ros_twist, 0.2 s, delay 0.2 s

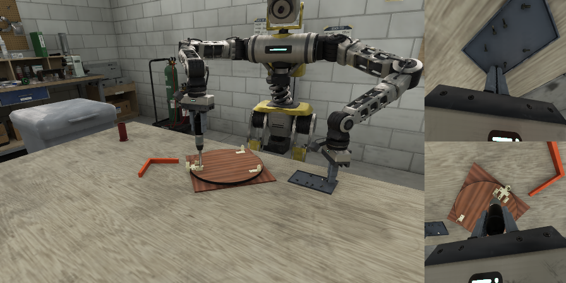R 555 -149 188, 1 0 -100, 0 -100 0, 31. L 414 298 18, 0 0 -100, -88 -48 0, 2. Base. Camera 1280 329 481, -80 -47 -37, -49 87 -4

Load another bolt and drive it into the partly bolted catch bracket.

right_twist: {linear: {x: -0.003, y: 0.002, z: -0.010}, angular: {x: 0.00, y: 0.00, z: 0.00}}
right_gripper: {position: 0.021}
left_twist: {linear: {x: -0.015, y: -0.060, z: 0.064}, angular: {x: -0.54, y: -0.17, z: -0.08}}
left_gripper: {position: 0.000}
cmd_vel: {linear: {x: 0.000, y: 0.000}, angular: {z: 0.00}}
